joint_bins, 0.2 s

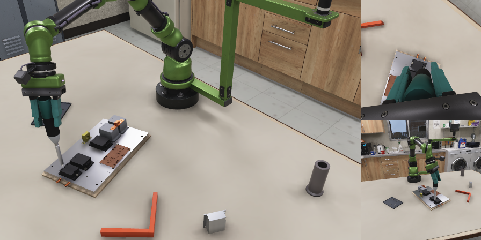R joints 4 33 16 72 -14 71 117, 543 107 209, 23 26 -94, 76 -65 0, 38. Camera 781 890 757, -54 -60 -59, -74 67 0

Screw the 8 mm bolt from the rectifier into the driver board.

128 117 133 136 127 131 129 4
